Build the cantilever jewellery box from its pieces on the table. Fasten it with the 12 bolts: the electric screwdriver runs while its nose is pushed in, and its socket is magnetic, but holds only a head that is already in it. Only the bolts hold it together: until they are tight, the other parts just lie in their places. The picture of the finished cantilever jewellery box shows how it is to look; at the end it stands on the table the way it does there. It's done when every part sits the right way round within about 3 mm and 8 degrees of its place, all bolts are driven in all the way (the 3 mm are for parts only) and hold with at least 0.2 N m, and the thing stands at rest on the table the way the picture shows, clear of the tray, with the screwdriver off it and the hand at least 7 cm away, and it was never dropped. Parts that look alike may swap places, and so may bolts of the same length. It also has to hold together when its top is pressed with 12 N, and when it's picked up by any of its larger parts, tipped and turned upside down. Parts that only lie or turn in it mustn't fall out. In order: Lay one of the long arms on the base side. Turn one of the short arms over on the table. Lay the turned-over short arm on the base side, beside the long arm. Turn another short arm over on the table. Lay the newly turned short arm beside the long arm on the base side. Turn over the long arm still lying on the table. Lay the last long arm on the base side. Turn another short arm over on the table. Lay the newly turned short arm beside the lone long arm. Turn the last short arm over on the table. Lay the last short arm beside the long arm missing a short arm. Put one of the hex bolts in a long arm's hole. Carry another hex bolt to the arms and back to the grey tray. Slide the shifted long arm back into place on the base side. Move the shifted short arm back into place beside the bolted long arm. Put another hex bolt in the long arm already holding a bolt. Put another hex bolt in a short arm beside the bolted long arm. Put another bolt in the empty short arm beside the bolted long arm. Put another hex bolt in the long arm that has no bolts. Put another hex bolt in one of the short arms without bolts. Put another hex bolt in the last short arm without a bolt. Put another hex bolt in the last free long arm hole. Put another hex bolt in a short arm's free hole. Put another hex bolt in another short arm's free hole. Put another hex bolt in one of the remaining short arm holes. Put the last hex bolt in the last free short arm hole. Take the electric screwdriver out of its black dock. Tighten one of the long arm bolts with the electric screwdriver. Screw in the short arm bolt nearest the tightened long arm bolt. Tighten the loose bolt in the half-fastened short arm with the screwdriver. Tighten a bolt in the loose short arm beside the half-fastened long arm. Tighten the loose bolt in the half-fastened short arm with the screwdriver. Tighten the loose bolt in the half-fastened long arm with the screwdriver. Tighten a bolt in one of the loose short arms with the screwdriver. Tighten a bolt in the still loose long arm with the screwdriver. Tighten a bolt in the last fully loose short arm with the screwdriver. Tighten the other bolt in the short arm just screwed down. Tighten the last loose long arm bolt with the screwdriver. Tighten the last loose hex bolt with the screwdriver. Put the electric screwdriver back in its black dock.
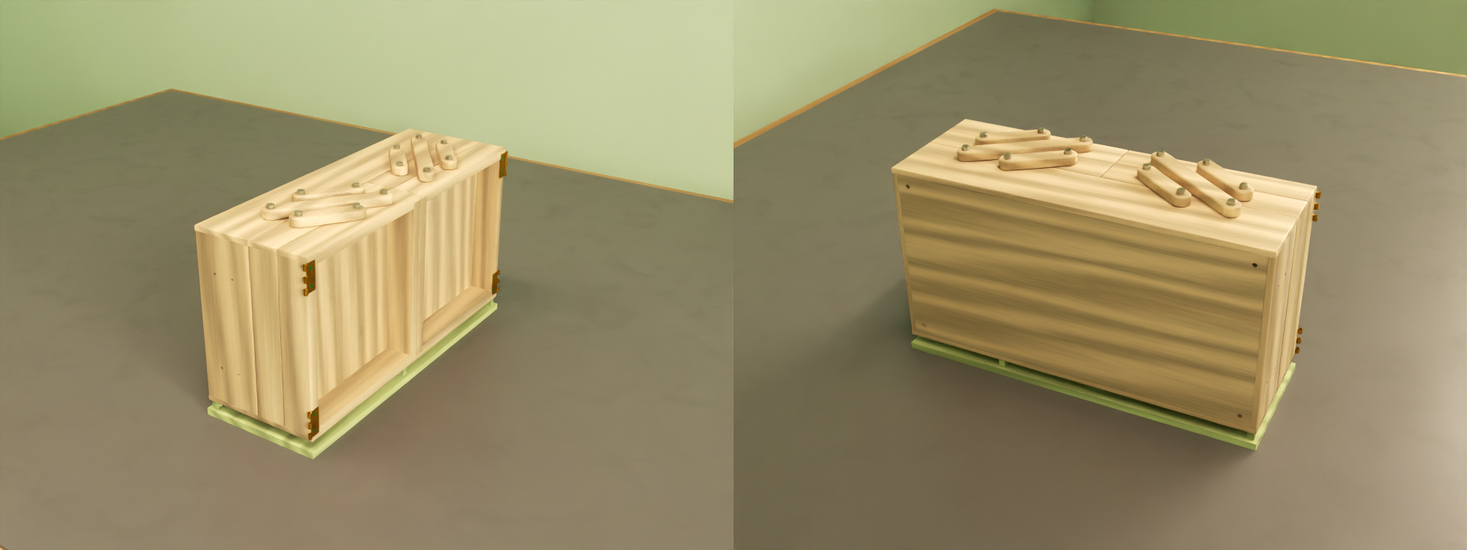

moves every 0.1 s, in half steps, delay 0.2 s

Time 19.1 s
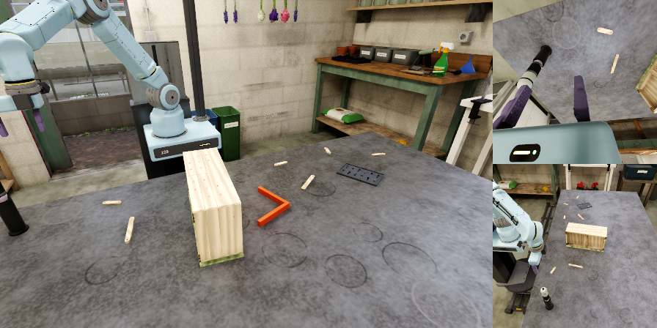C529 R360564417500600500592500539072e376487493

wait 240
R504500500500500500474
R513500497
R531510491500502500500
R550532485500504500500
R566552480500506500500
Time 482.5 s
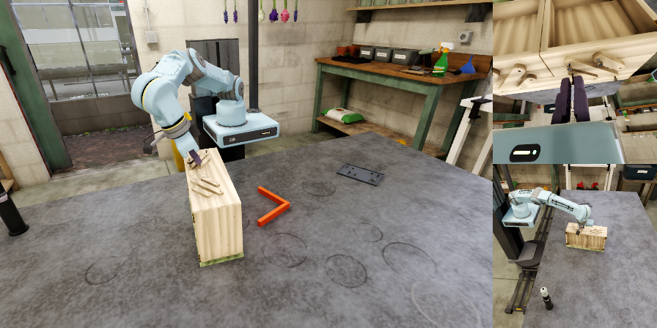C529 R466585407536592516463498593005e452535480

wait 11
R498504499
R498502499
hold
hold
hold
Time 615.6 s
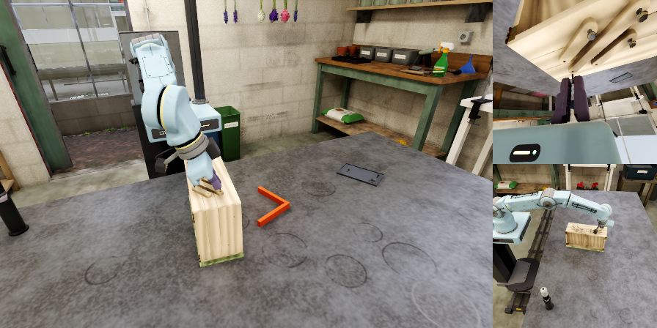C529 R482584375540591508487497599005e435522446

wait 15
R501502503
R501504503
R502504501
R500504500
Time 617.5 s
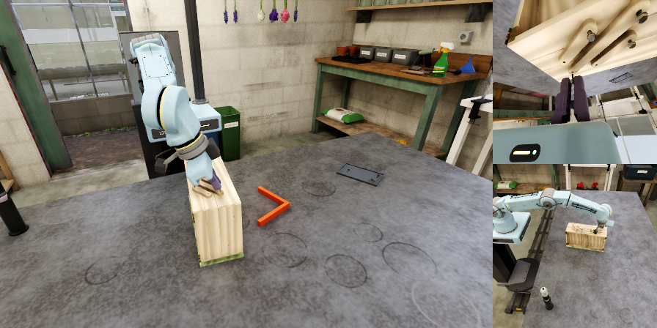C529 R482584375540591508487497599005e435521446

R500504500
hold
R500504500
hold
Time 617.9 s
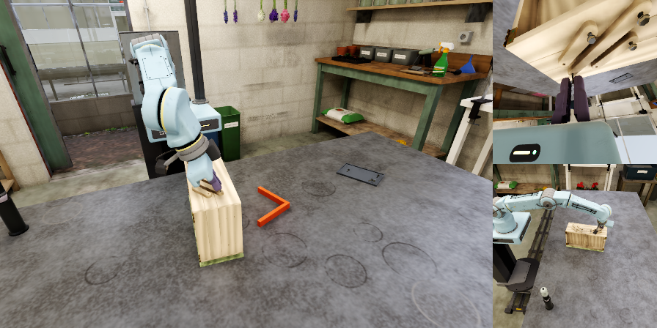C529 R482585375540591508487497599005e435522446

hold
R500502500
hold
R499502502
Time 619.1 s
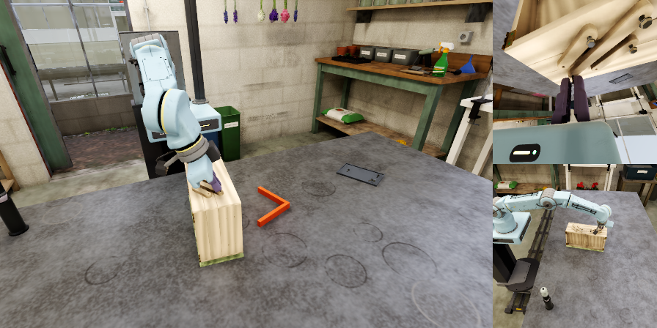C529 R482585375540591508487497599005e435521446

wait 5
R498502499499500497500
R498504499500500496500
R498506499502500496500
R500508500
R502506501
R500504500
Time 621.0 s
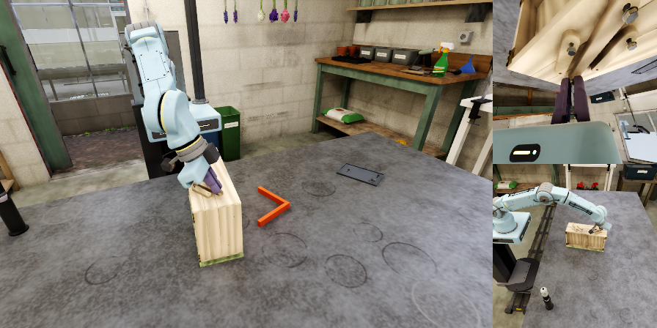C529 R482587375543590492524497597006e433510449

R501504503501536503500
R501504503502536501500
R502504501503536499500
R502504501500536500500
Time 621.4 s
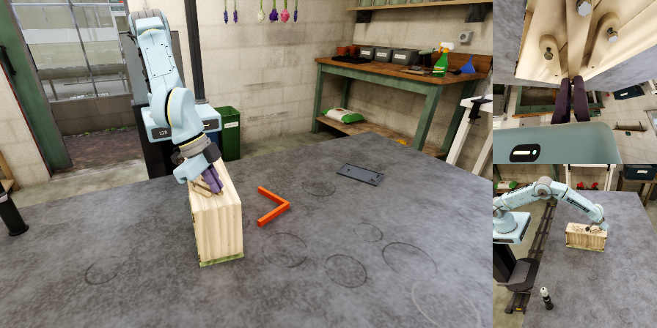C529 R483587375539590481549497587006e436504453

R502504501500536500500
R502502501502536501500
R502502501502534501500
R504504502500534500500
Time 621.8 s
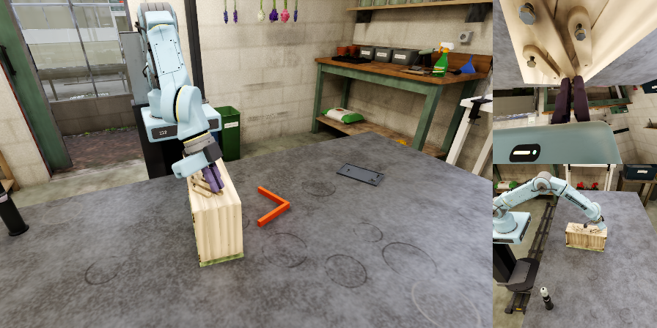C529 R483587375534590472569497573005e442501457

R504504502500536500500
R504504502502536501500
R502504501503522499500
hold
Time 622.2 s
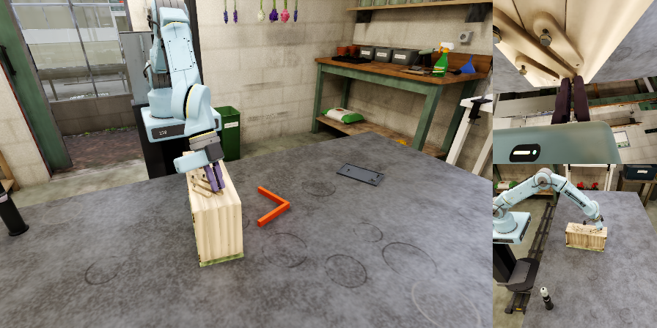C529 R483587375525590464585498552006e451500462

hold
hold
hold
hold
hold
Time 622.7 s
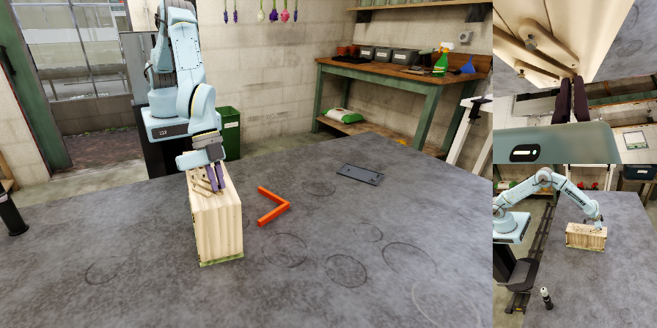C529 R483587375523590463588497546005e451500462

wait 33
R502502501
R502502501502500501514
R502502501502500501504
R500502500500500500500
R500502500
hold
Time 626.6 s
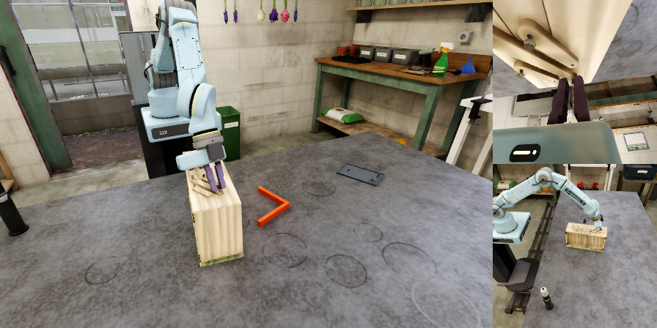C529 R484587376522590463589497546010e452500462

R502500501
hold
R502490501
R502480501
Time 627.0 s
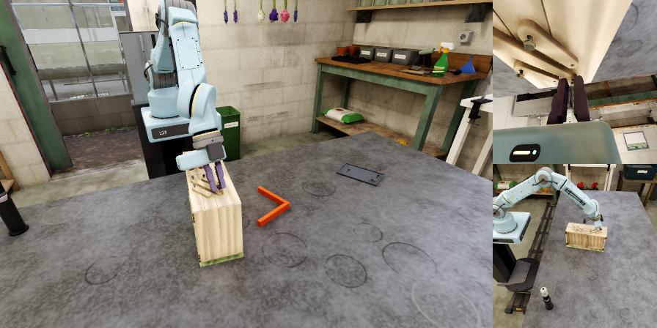C529 R484587376522590463589497546010e452500462

R502466501
R500460500
R498464499
R498472499
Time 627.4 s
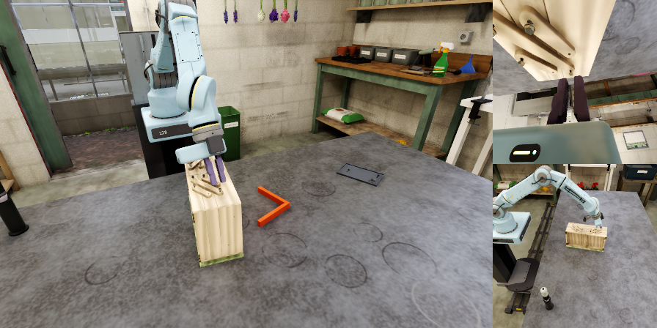C529 R484581376522590463589497546010e452497464

R500482500
R501488498
hold
hold
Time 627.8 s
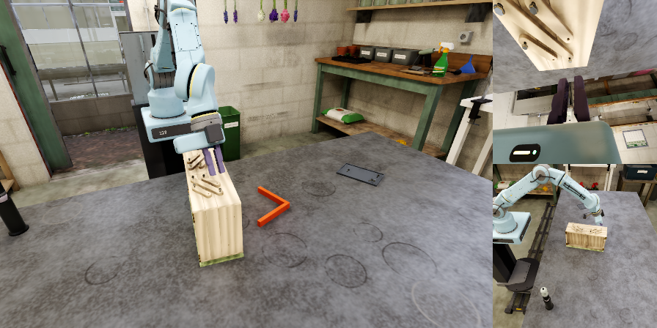C529 R484576376522590463589497546010e451495465

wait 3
B500503500
B500511500
B500523500
B500534500
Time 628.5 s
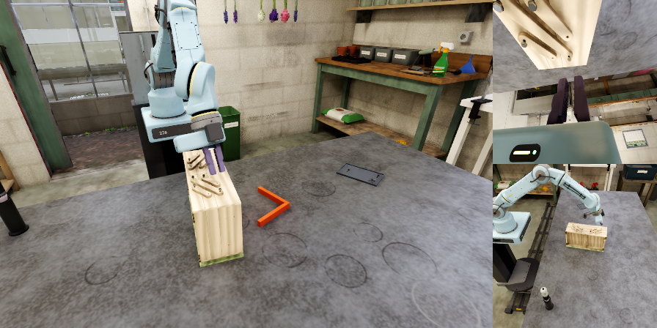C529 R486576377523590463589497546010e453495466

B501544500
B501552500
B500558500
R501498503 B500562500
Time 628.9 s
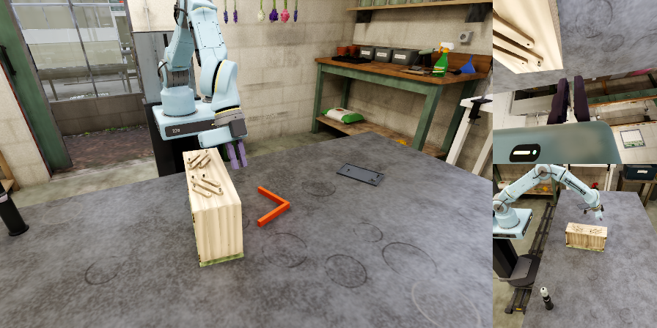C529 R502576383523590463589497546010e469495473

B501564500
B501564500
B500561500
B500557500
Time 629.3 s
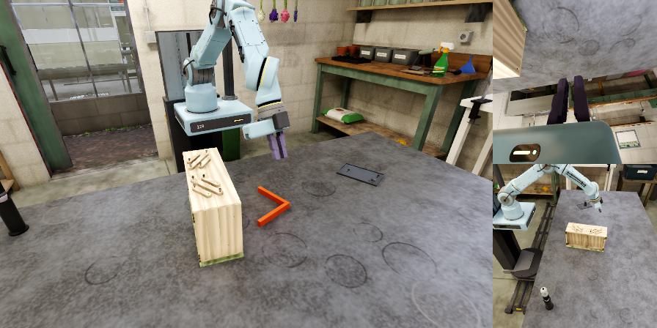C529 R528576394522590463589497546010e495495484

B500551500
B500543500
B501533500
B501523500
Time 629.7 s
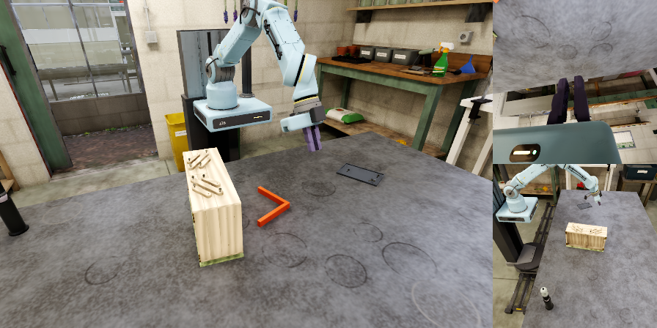C529 R548576403522590463589497546010e516495493

B500512500
hold
hold
hold
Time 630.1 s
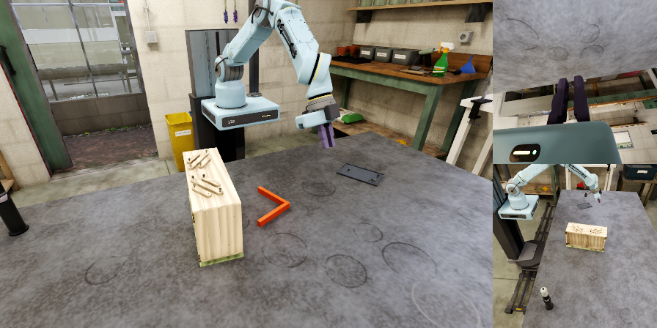C529 R554576406522590463589497546010e522495495

hold
hold
hold
hold
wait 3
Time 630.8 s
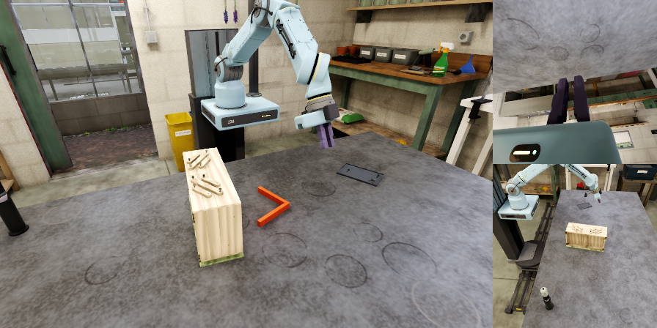C529 R554576406522590463589497546010e521495495

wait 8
R506506510505492503500
R516516526511482505500
R528528546519468512500
R536540566525456517500
R544548576529446522500
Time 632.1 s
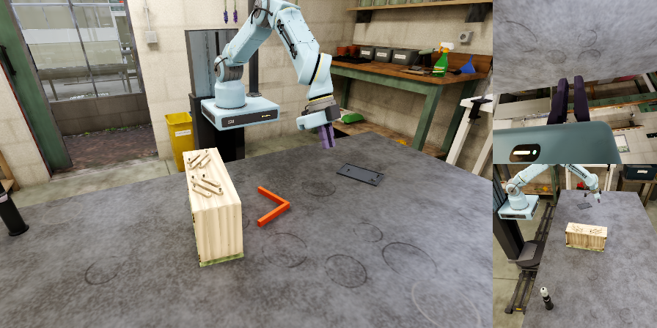C529 R556578409523593470584497554010e522496494

R547548578529442526500
R546548577527442532500
R546550582525440535500
R544550581520440535500
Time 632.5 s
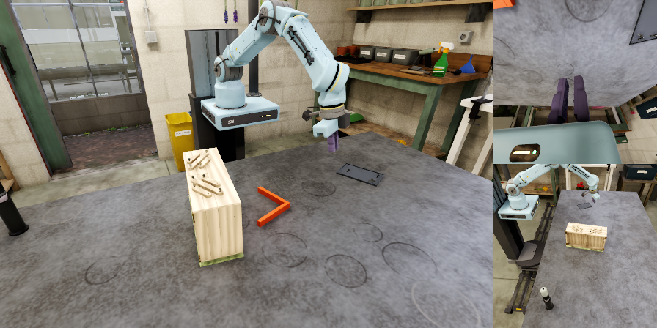C529 R565588426512599498556495582010e530504494

R543550578517440538500
R542548576511440539500
R542548576506438541500
R543546574501440541500
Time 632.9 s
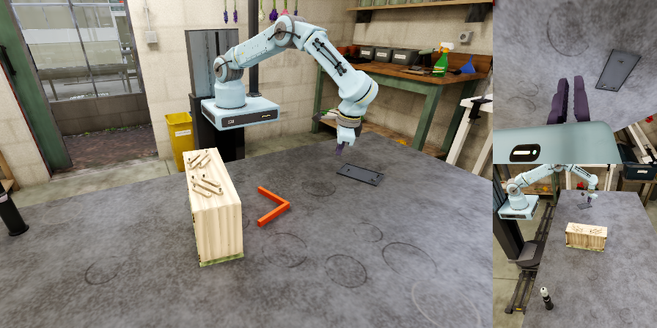C529 R576600445478597510511493599010e545515500

R544546572499440542500
R543544569495440540500
R546544568489438539500
R547542567484438537500
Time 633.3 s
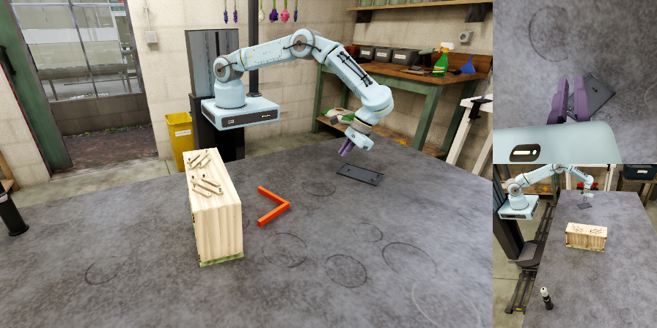C529 R585610461448585492469490594010e561525514

R548540565482438536500
R548538560479442532500
R547538553477448527500
R536534539481460519500
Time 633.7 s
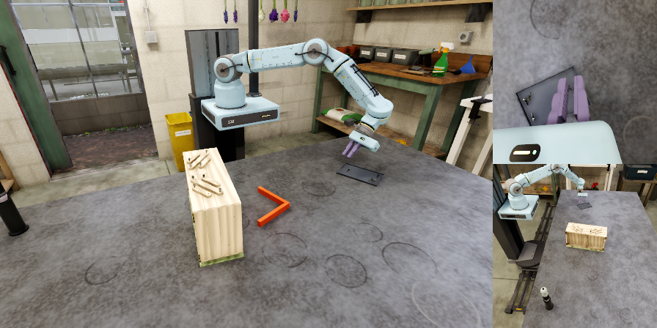C529 R594618473440569460436488576010e575534535

R524526524487474511500
R511516510495488504500
R504512505499496502500
R500508500
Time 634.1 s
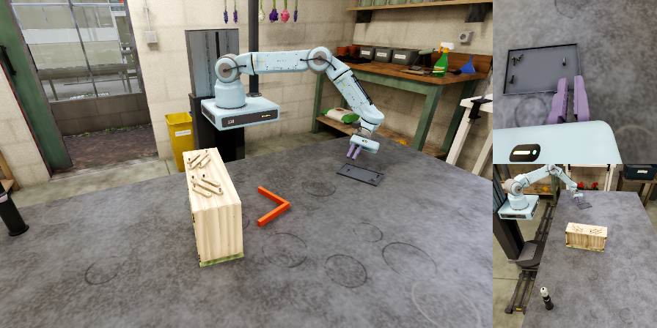C529 R601624480445555437420487558010e579542547

hold
hold
hold
hold
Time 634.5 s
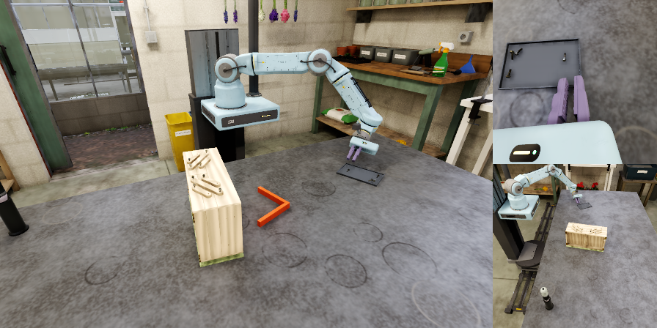C529 R601625480446555437420487558010e579543547

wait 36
R500496500
R500484500
R502472501
R501462498
R499460497
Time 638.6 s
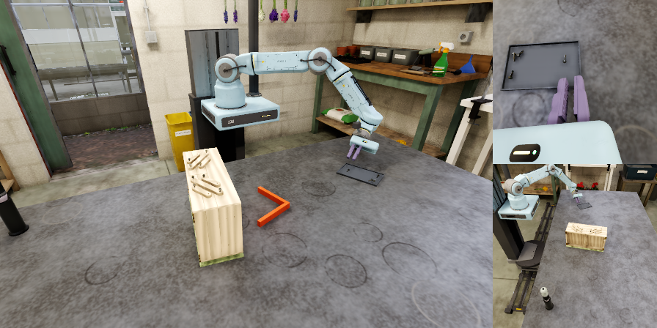C529 R601622481446555437419487558010e579540547

R499466497
R503478499
R503486499
R500492500
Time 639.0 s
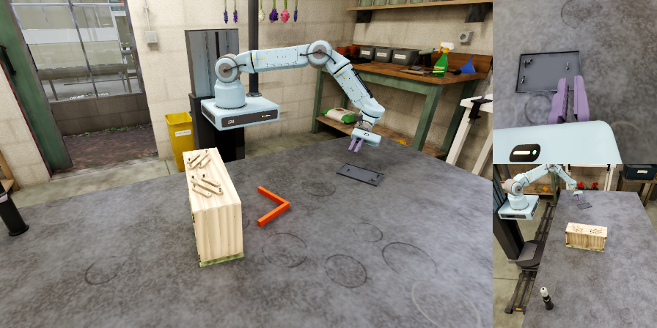C529 R601615480446555437419487558010e578534547

hold
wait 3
B500501500
B500510500
B500525500
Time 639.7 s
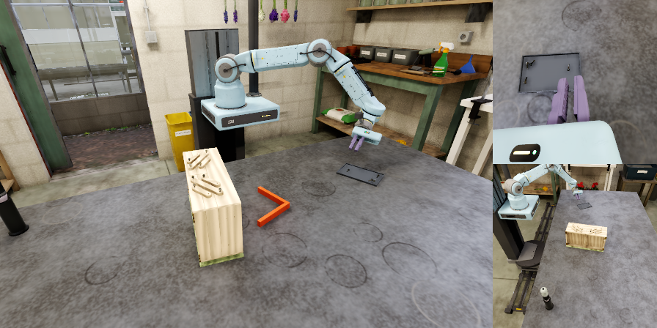C529 R601614480446555437420487558010e578533548

B500540500
B500549500
B500551500
B500546501
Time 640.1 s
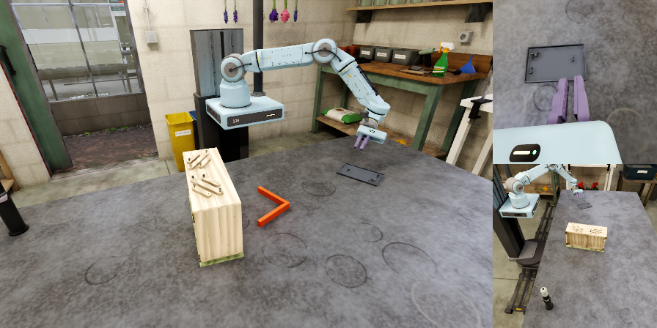C529 R613614485446555437419487558010e592533554

B501536501
B501519500
hold
hold
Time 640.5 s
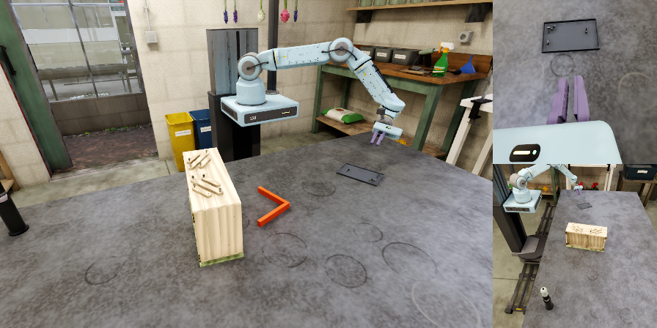C529 R630614492446555437419487558010e607533560

hold
hold
hold
hold
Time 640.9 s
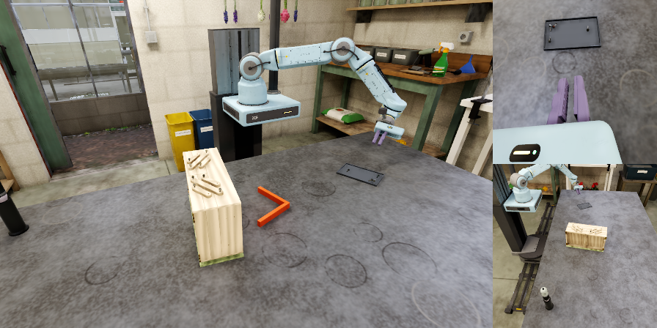C529 R629614492446555437419487558010e606533559

hold
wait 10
R500500500500500500510
R497500496502506496500
R494502490505514494500
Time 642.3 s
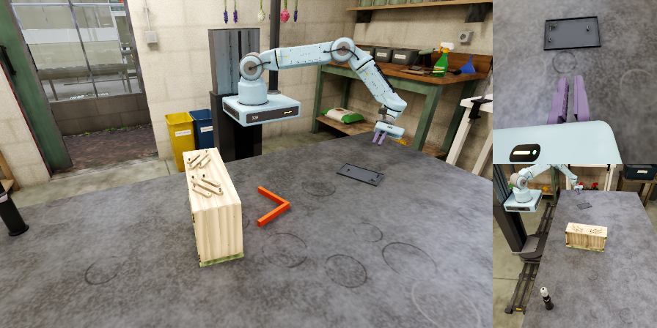C529 R629614492446555437419487558010e606533560

R486506479511528488500
R480508469515542479500
R477510461515554472500
R477510457514558469500
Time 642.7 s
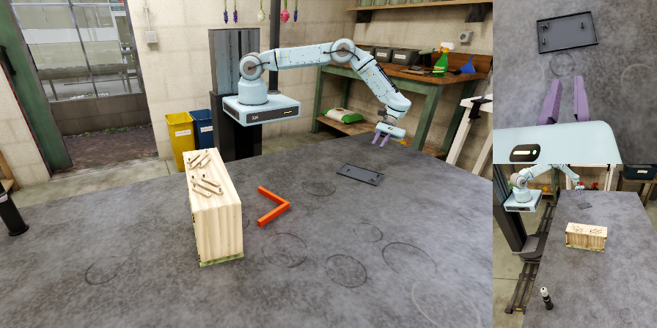C529 R627615488440565453432489572020e603534550

R475512456511560465500
R476512454508560463500
R481510454506560462500
R482510452501560462500
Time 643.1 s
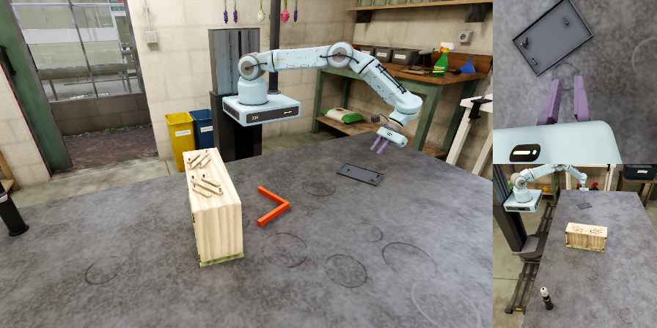C529 R621618477447584488473496596020e595535532

R481510450494558463500
R482508452491558464500
R481508450487558464500
R482508448483556467500
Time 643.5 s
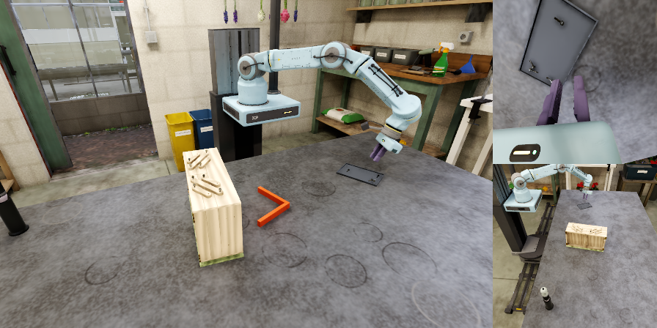C529 R617620467471596503517502599020e585532518

R484506449482552470500
R484506452481546475500
R486506461485536481500
R490508475490522488500
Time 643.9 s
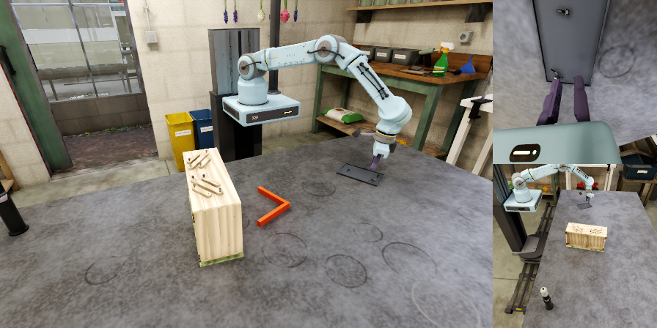C529 R614621457490599498550507587020e578526512

R496510487494512495500
R499510497496504498500
R500508500
R500504500500500500500
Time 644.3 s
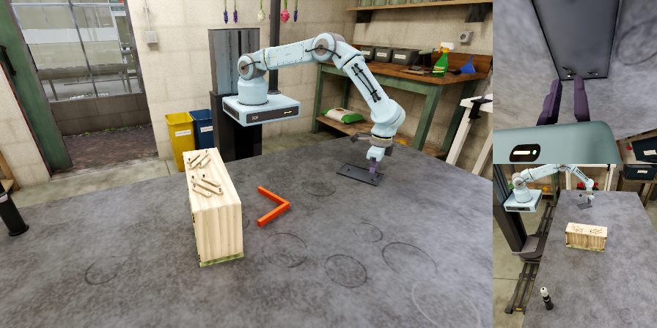C529 R613623454495600494560508580020e577525511

R500502500
hold
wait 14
R501504498
R505510494
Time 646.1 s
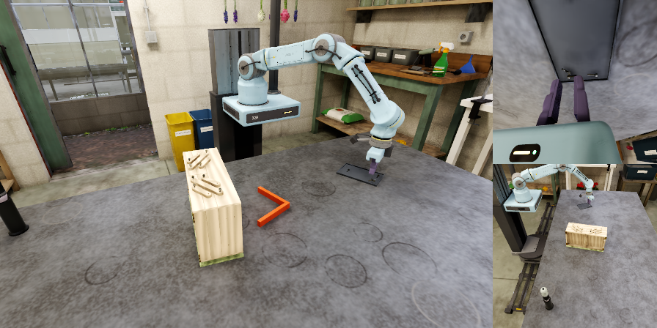C529 R613624454495600494560508580020e577526511

R509518491500502500500
R513522489
R511524492
R507520495
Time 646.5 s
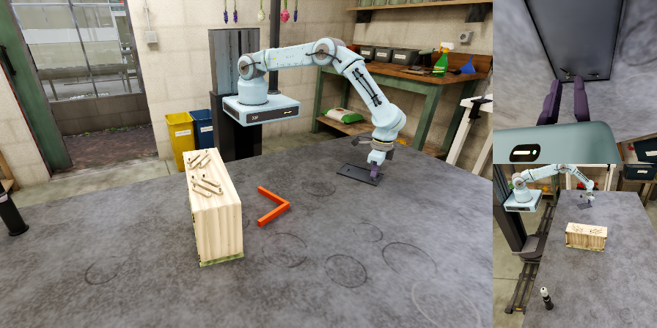C529 R615627452495600494560508579020e577531510

R504514497
R501508498
R500508500
hold
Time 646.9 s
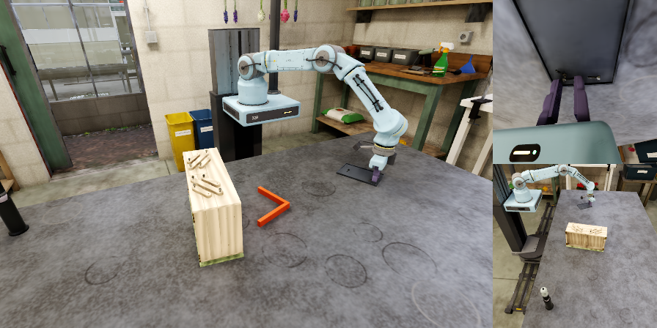C529 R616631451495600494560508579020e578535509

hold
R500500500500500500492
hold
hold
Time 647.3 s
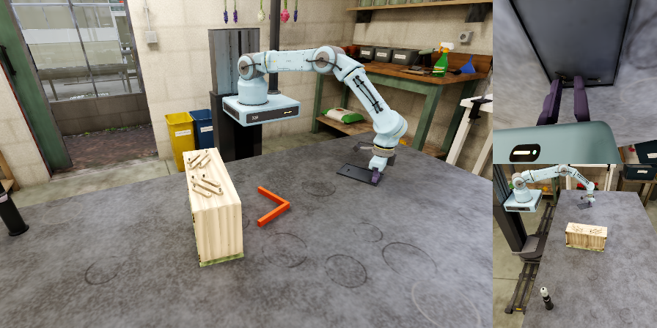C529 R616631451495600494560508579016e578535509

hold
R500500500500500500494
hold
hold
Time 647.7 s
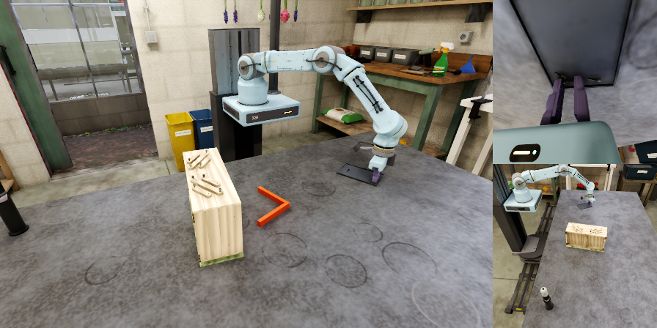C529 R616631451495600494560508579016e578535509

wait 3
R500492500500504500500
R499478502500508500500
R496476503500522500500
R495486502500540500500
R493496501500556500500
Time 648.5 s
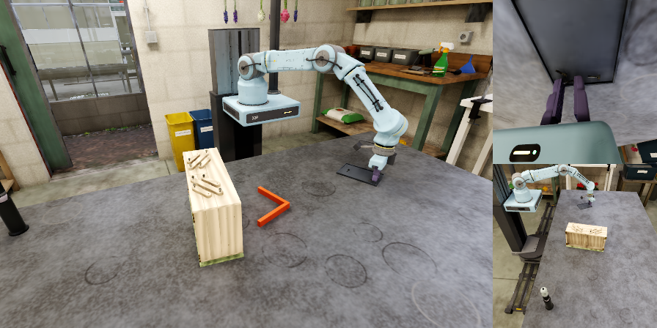C529 R616628451495600494564508576016e578533510

R490500502500564500500
R490500502500566500500
R490500502500566500500
R492500503500568500500
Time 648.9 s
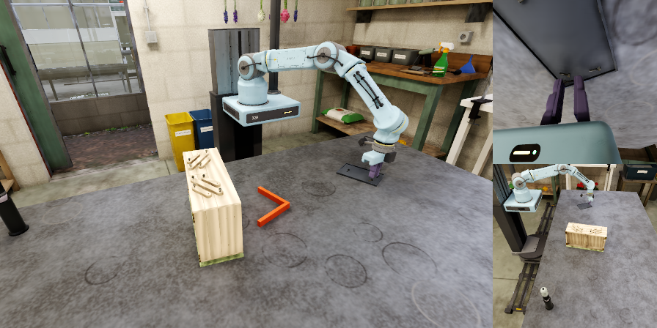C529 R614627452493600496590508543016e579533511

R492500503500568500500
R491500500500566500500
R491500500502566501500
R492500503502566501500
